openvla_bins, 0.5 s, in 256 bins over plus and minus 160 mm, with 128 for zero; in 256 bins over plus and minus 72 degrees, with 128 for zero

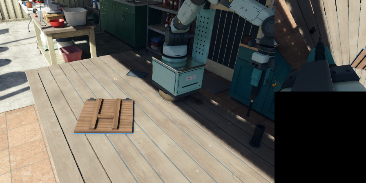R 489 -40 889, 0 87 49, -92 20 -35, 29. Camera 729, 0 -87 -49

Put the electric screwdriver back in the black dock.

175 165 138 128 128 128 0
